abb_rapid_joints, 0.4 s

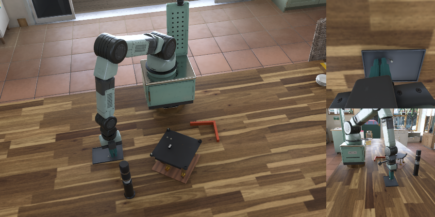R joints 45 57 0 111 13 10 -66, 317 -330 16, 5 0 -100, 16 -99 0, 6. Camera 1272 -223 1213, -71 11 -70, 18 98 -3
MoveAbsJ [44.6,56.9,0.1,111.4,12.7,10.3,-66.3], vmax, fine, tool0;
g_MoveTo 6.1;

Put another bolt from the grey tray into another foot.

MoveAbsJ [44.7,57.0,0.2,111.5,12.3,10.2,-66.7], vmax, fine, tool0;
g_MoveTo 21.1;
